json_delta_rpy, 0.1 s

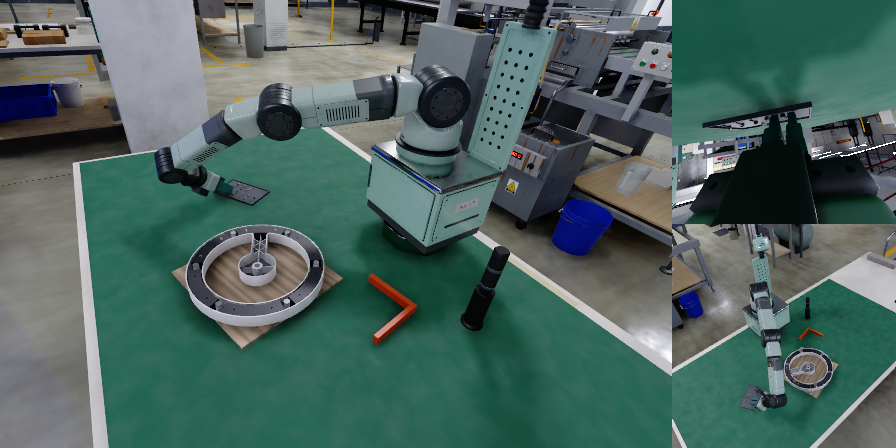R 405 -435 22, -68 -35 -65, 46 -89 0, 12. Camera 659 572 616, -45 -68 -58, -85 52 6

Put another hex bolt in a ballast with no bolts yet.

{"arm": {"position": {"x": 0.2, "y": -0.1, "z": -0.7}}}
